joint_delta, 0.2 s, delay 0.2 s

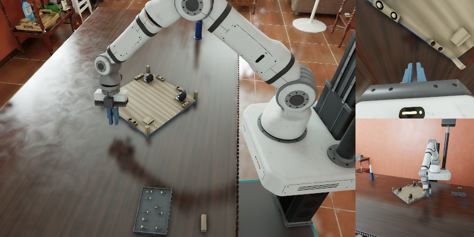R joints 18 47 88 19 48 68, 647 -132 55, 5 24 -97, -99 16 -1, 10. Torso joints 455. Base. Camera 486 645 776, -7 -73 -68, -99 10 0

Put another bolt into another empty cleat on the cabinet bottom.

R461497527579554335500 B500500500
